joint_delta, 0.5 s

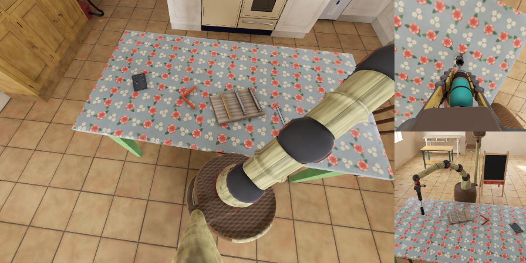R joints 70 37 15 52 -1 76 25, 279 -712 1033, -2 -1 -100, -100 9 2, 34. Torso joints 163. Base. Camera 31 162 1633, 38 -12 -91, -31 -95 0

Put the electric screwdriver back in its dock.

R505511494488499504495466 B500500500
